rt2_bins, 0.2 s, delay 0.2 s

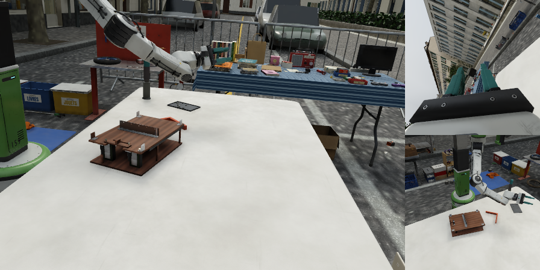R 973 170 1060, 89 43 16, 36 -44 -82, 38. Base. Camera 1058 -1394 1266, -10 93 -36, 99 13 7

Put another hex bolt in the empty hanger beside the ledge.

0 110 147 104 96 125 145 152 128 128 128
